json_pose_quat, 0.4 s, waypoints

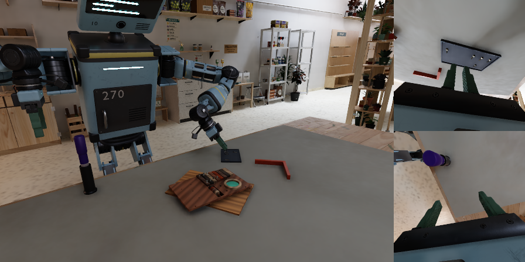R 338 -331 282, 0 0 -100, 100 -7 0, 85. L 377 368 60, 35 47 -81, -80 60 0, 16. Base. Camera 1142 -281 472, -80 51 -31, 55 83 -3
{"right": {"position": [0.338, -0.331, 0.282], "rotation": [0.001, -0.732, -0.681, 0.001], "gripper": 0.085}, "left": {"position": [0.377, 0.368, 0.060], "rotation": [0.273, -0.426, 0.852, 0.137], "gripper": 0.016}, "base": [0.000, 0.000, 0.000]}

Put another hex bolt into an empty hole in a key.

{"left": {"position": [0.353, 0.392, 0.028], "rotation": [0.354, -0.397, 0.830, 0.170]}}
